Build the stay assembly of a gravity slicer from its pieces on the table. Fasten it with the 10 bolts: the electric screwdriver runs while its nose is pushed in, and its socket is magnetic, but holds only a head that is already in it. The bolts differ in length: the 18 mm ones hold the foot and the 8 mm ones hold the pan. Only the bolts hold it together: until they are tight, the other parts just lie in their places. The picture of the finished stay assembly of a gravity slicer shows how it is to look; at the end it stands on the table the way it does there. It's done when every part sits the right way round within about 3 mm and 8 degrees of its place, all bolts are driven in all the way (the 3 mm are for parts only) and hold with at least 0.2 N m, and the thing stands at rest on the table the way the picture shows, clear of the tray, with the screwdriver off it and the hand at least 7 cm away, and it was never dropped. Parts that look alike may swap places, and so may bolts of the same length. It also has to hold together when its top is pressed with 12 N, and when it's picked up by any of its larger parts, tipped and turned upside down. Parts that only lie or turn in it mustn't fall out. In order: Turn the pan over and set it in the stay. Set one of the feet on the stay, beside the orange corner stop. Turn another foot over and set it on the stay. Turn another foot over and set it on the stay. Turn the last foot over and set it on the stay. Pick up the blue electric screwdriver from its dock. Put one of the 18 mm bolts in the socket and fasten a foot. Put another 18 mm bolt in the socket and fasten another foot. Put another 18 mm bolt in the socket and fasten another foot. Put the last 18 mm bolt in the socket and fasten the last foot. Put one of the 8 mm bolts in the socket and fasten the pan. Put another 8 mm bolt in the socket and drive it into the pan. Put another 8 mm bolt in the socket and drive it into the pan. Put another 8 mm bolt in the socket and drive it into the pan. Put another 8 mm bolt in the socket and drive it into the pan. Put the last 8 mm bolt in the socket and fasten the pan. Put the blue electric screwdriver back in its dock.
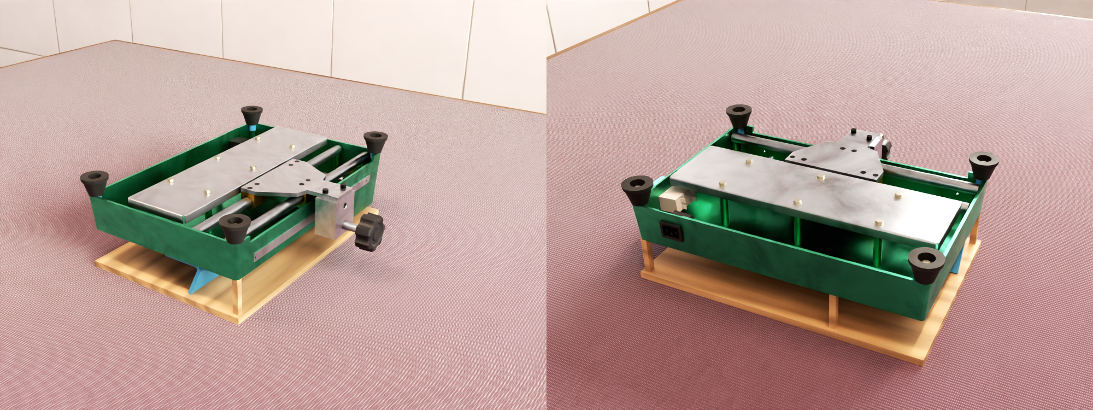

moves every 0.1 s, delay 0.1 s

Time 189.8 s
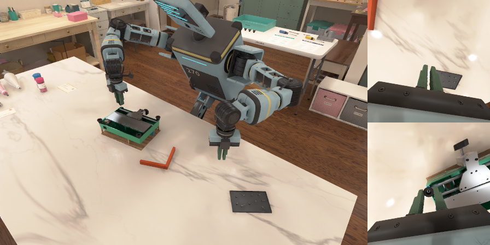C537 R414682530500600500576500435024e406604605 L539676420500600500600500498007e605622461

R500506501
R499505500
R499503500
hold
hold
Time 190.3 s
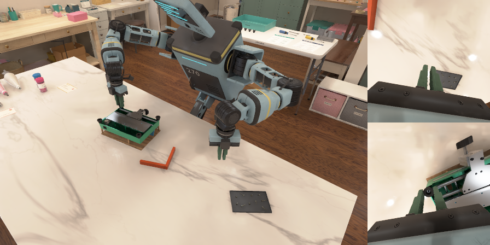C537 R414685530500600500576500435024e406606604 L539676421500600500600500498007e605622461

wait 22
R501500501
hold
R500500501
hold
hold
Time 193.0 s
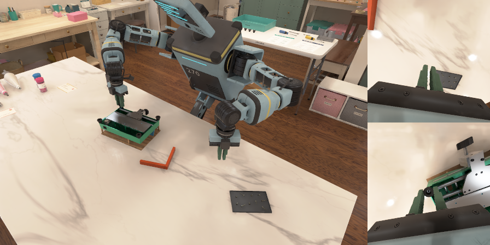C537 R414685531500600500576500435024e405606605 L539676421500600500600500498007e605622461

R500501500
hold
R500501499
hold
hold
hold
hold
hold
hold
hold
hold
hold
R500501500500500500500
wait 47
R500501500500500500514
hold
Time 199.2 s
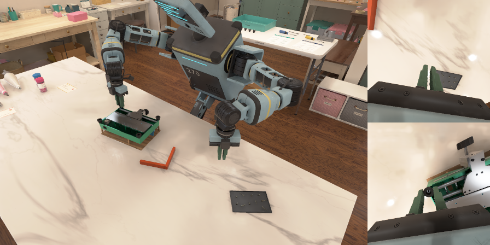C537 R414685531500600500576500435024e405606604 L539676421500600500600500498007e605622461

hold
hold
hold
R500496500500499500500
R500491500500498500504
R499480501500494500500
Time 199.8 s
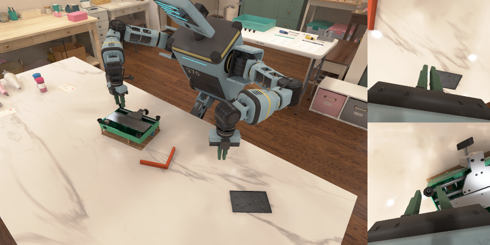C537 R414684531500600500577500436038e405606604 L539676420500600500600500498007e605622461

R499469504500489500510
R496464510500482500500
R493465517500475500500
R488475527501471500500e495503532
R483486536501470500500
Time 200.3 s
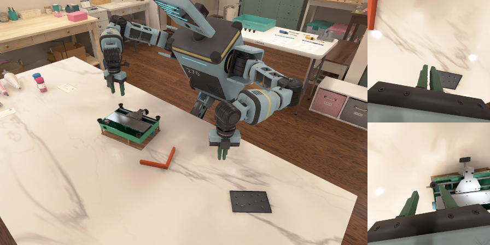C537 R412668537499600499593500464052e406602612 L539676420500600500600500498007e605622461

R481493541500470500500
R483493541500470500500
R483493541501470500500e499517541
R482492540501470500500
R482494540501471500500
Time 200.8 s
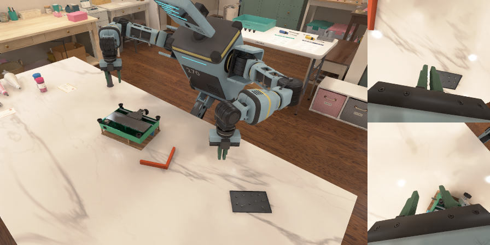C537 R402663559499600499598501520052e404609635 L539675420500600500600500498007e605621461

R482495542501470500500 L500500500
R482494542500470500500
R483493542500470500500
R484493542501470500500
R484493540501470500500
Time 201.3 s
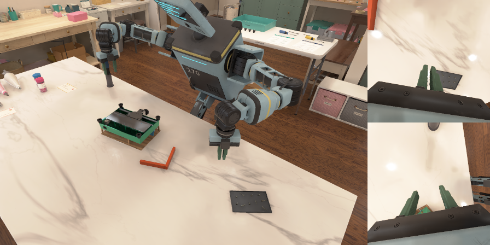C537 R393659583499600499571502570052e408617656 L539675421500600500600500498007e605621461

R483493539500471500500
R481493539500470500500
R481494539501470500500
R482494540501470501500
R482493540500470500500
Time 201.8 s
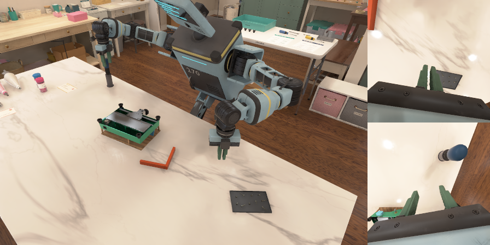C537 R383656605499600499523501597052e415625670 L539675421500600500600500498007e605621461

R482493541501470500500
R484495538501473500500
R486496533500477500500
R490497524500483500500
R493498514501489501500
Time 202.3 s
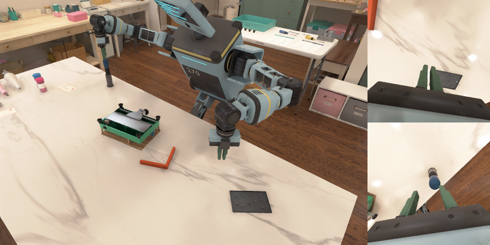C537 R374653625500600498474502596052e421630677 L539675421500600500600500498007e605621461

R497499506501494501500
hold
hold
hold
hold
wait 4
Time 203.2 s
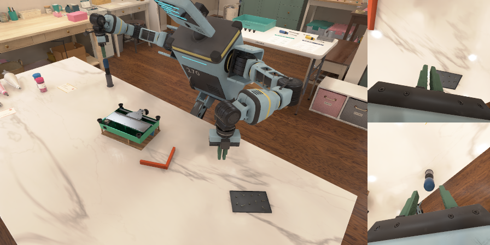C537 R373652627499600499466501594052e422630678 L539675420500600500600500498007e605621461

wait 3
R500501500
R500504500
R500508500
R500513501
R500519501500501500500
R500524500
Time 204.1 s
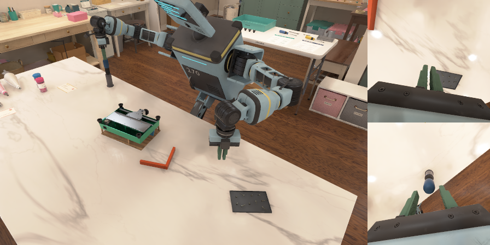C537 R373657628499600499467500594052e423631679 L539675420500600500600500498007e605621461

R500525499
R500524500
R500522500
R501522500500500500500
R501521500
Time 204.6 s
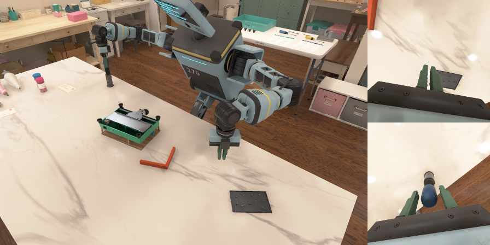C537 R373670627499600499467501594052e425633682 L539675421500600500600500498007e605621461

R501518500
R500513500
R500508500
R500504501
R500502501
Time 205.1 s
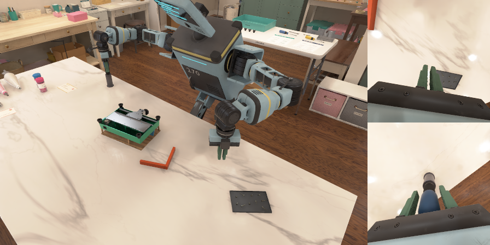C537 R373677628499600499467500594052e426633683 L539675420500600500600500498007e605621461

hold
hold
R500500500500500500460
R500500500500500500460
R500500500500500500460
R500500500500500500466
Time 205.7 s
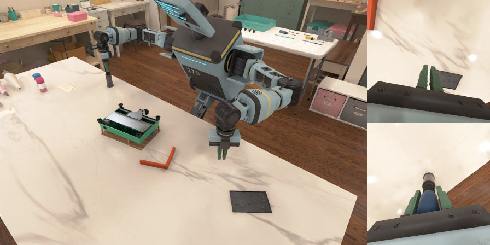C537 R373678628499600499467500594034e427633683 L539675420500600500600500498007e605621461

hold
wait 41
R500496500
R500490500 L499501500
R501479500
R501468499 L500500500
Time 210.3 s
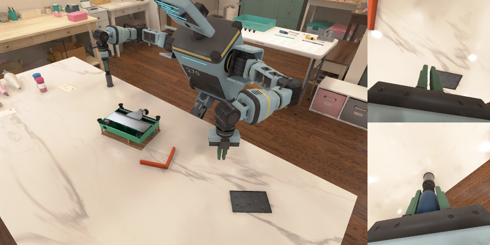C537 R373675628499600499467500594034e427633683 L539676421500600500600500498007e605621461

R501457499
R501452499501499500500
R503462498
R504479495
R505487494500499500500
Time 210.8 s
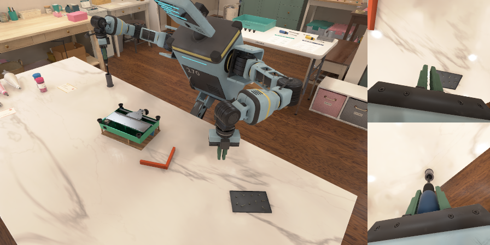C537 R374655627499600500466500594034e423630680 L539676420500600500600500498007e605621461

R506488493
R505489493
R505489494e498492498
R510490487500499500500 Le501500500
R521493474500497500500e495493494
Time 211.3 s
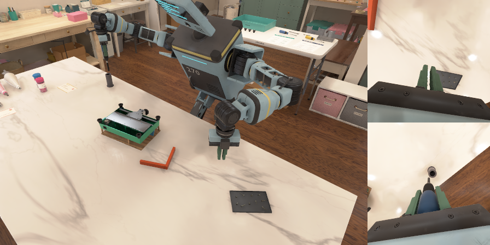C537 R377648623499600500465500594034e421627678 L539675420500600500600500498007e605621461

R530495465500497500500
R533493461499497500500e489495486
R532495462500497499500
R531493463500497499500e484497477
R531493462500497499500 Le501499500
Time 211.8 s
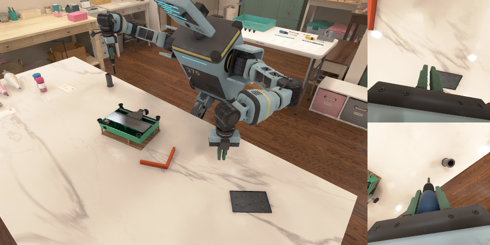C537 R393646604499600500460500592034e416624671 L539675421500600500600500498007e605622461

R532495461500497499500e483495471
R534494459499497500500 Le500496500
R535495460500497500500e482497461
R534492460499497500500 Le500496500
R532497459500497499500e486495455
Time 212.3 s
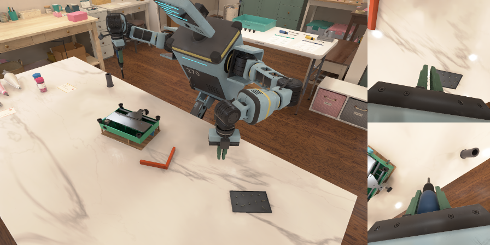C537 R411643582499600500455500589034e407620654 L539676421500600500600500498007e605622461

R532493459499497500500e490485456 Le501497500
R532493462500497500500e495480459
R532491463499497500500e499472462 Le500496500
R532495465500497499500e501477461
R531494464499497500500
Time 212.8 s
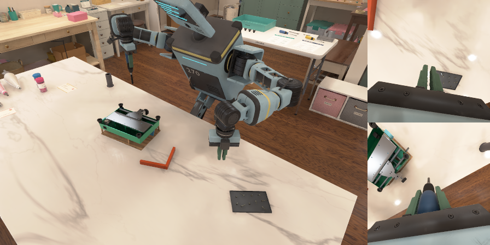C537 R429639561500600499450500586034e403611631 L539675420500600500600500498007e605622461

R531496463500497500500
R531493460500497500500e509485452
R532494460500497500500
R533494462499497500500
R533494463499497500500
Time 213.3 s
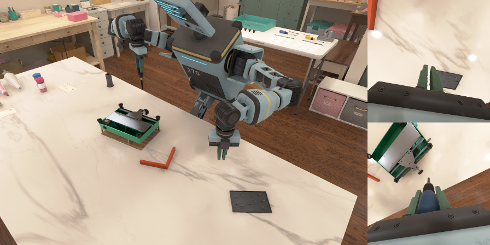C537 R447637539500600500445500583034e406602605 L539676420500600500600500498007e605622461

R533494462500497500500e522488457
R532495462500497500500
R532494462499497500500
R532492462499497500500
R531493465500497500500e530492465
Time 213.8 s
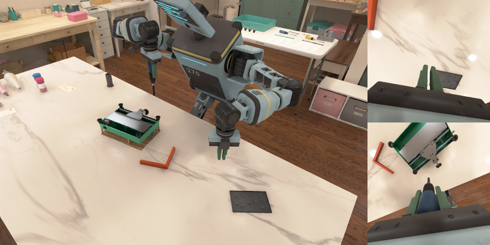C537 R465634518500600500440500580034e419597581 L539675420500600500600500498007e605622461

R528494469500497500500
R522495476499498500500
R514497485
R507498492499499500500
hold
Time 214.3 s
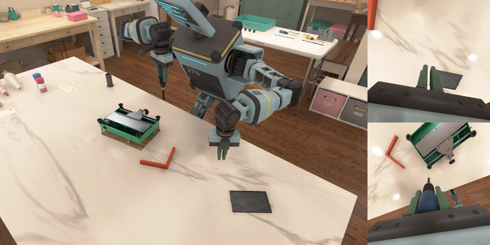C537 R477632505500600500437500578034e432595566 L539676420500600500600500498007e605622461

hold
hold
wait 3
B501504500
B502510500
B503516500
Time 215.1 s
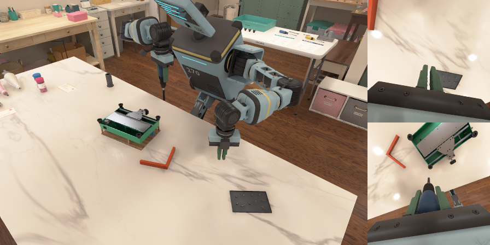C537 R477632505500600499437501578034e433595565 L539675420500600500600500498007e605622460

B505521501
B506526501
B506529500
B507532500
B507534501
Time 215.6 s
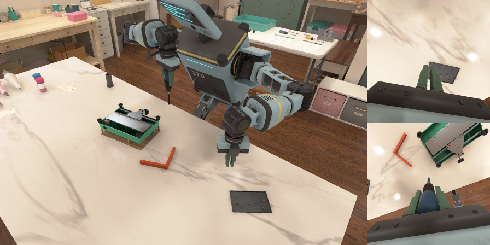C537 R485632494500600499437500577034e441595555 L547676410500600500600500498007e613622450

B507535501
B508535500
B508533500
B507530501
B505527501
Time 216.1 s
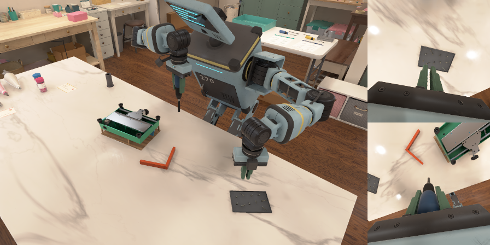C537 R497632478500600499437500577034e452595539 L559676394500600500600500498007e625622435

B504523500
B504518500
B503512500
B502506500
hold
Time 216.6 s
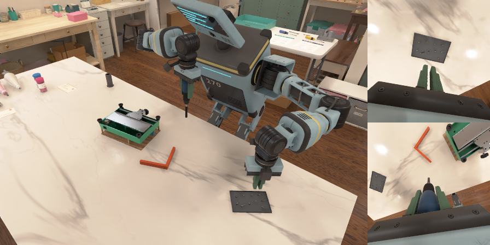C537 R504632469499600499436500577034e459595529 L567676385500600500600500498007e632622426

hold
hold
hold
hold
hold
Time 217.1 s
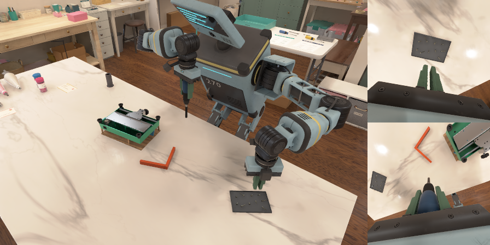C537 R504632469500600499437500577034e460595529 L566675385500600500600500498007e632622425

hold
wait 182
L500500500500499500500
L500502500500497500500
L499504500500493500500
L498506500500486500500
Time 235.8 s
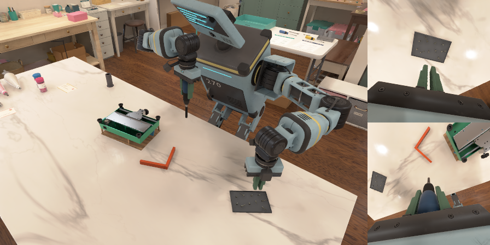C537 R504632469500600499436500577034e460595529 L567676385500600500600500502007e632622425

L498509500500479500500
L498511500500475500500
L497512500500472500500
L496512501500470500500
L496512501500470500500
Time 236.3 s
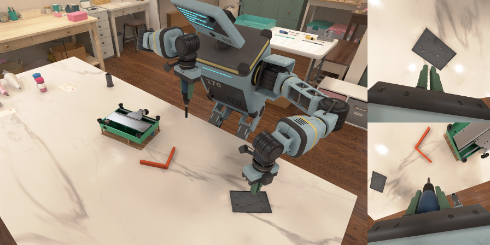C537 R504632469500600499436500577034e460595529 L565682385500600500590500545007e631624425

L496512501500470500500e498501499
L497513500499470500500
L498511501499470500500
L497511502500470501500
L497512502500470501500
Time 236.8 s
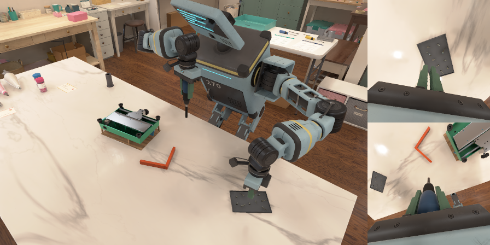C537 R504632469500600499436500577034e460596529 L563688386500600500551500586007e630625424

L496512502500470500500
L495512502500470500500
L495513502500470500500e495501499
L496513502500471500500
L496513503500471500500
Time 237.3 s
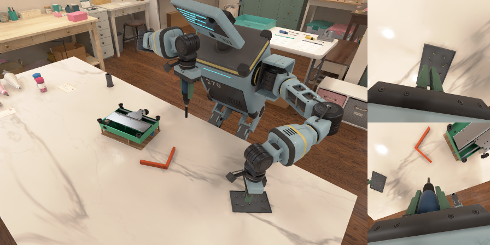C537 R504631469500600499436500577034e460595529 L561695387500600500495500600007e628627423

L498513503500474500500
L498511501500479500500
L500510501500486500500
L501508501500493500500
L501504501
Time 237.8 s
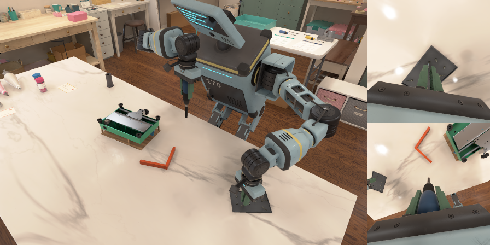C537 R504632469500600499436500577034e460595529 L560702388500600500458500591007e626630423

L500501500
hold
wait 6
L500502501499499500500
L500503501499498501500
L500505500500497501500
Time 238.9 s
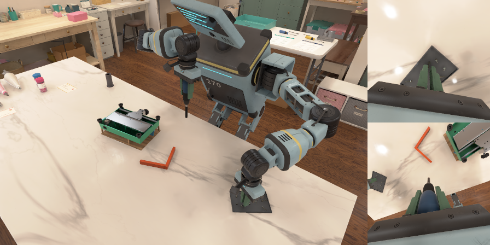C537 R504632469500600499436500577034e460595529 L560703389500600499456501590007e626630423

L500506500
L500506500500499500500
L501505500
L501504500
L501503500
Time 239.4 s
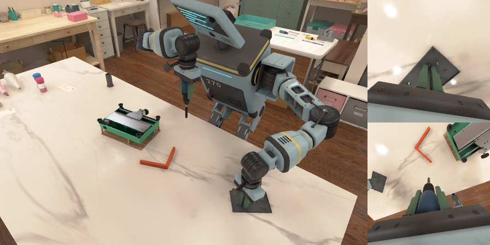C537 R504632469500600499436500577034e460595529 L560706389499600499454500589007e626631423

hold
L500501500
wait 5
L500501500500500500493
hold
hold
hold
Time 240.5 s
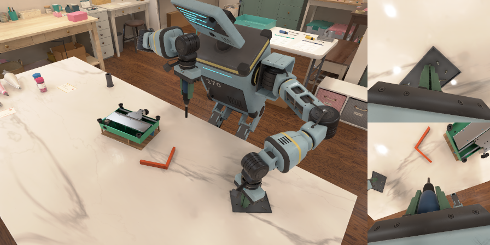C537 R504632469500600499436500577034e460595529 L560706389499600499454500589002e626632423

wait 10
R500501500 L500498500
R500504499 L501493500
R499509499 L501482500501501501500
R498514499 L500470500503503502500e505488501
R498515499 L494468508506508507500
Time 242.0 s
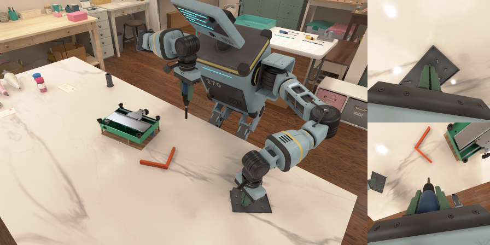C537 R504634468500600499436500577034e459596529 L560702388499600500455500589002e627630423

R499511499 L485475521511514513500
R500505499499500501500 L478483532513518517500
R500502500 L476489537514520519500
L474492539513520521500
L472494539512518522500e504508502
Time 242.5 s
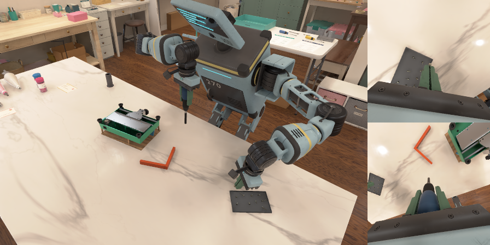C537 R503639468499600498436500577034e458599529 L552690401478595522483474595002e631629425

L472494541511517523500
L472493544510517525500
L472494545509516525500
L470494544508515526500
L468494543507513527500
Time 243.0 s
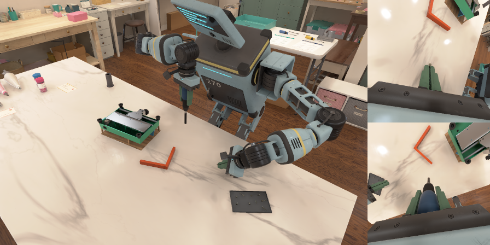C537 R503640468499600499436500577034e458599529 L537686424453572551530459586002e633636425

L468492543506512528500e492519500
L469491543506511529500
L471491541506509529500
L471492542505507530500
L468495541504505530500
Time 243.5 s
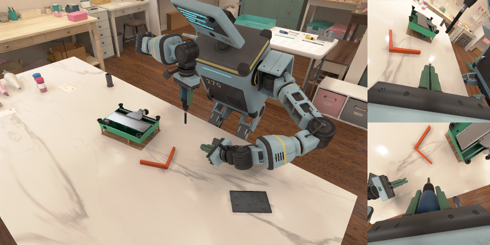C537 R503639468499600498436500577034e458599529 L520682447438535570566476571002e628648426

L468497538503503525500e477535508
L472498533502502516500
L479497525501501508500
L487498515
L493498508
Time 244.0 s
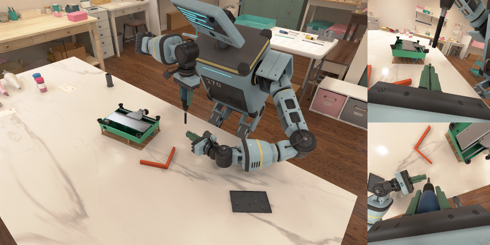C537 R503639468499600499436500577034e458599529 L505680466434506575575499566002e617664429

hold
hold
hold
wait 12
R500500500
R500502500
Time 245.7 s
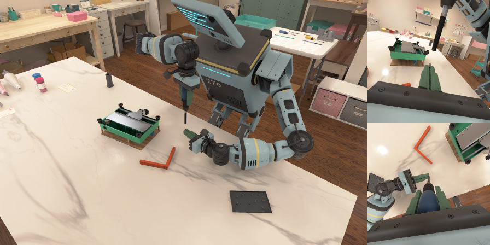C537 R503639468499600498436500577034e458599529 L503679468434506575575500566002e616664429

R500504500
R500507500
R500510500
R500512501
R500511501
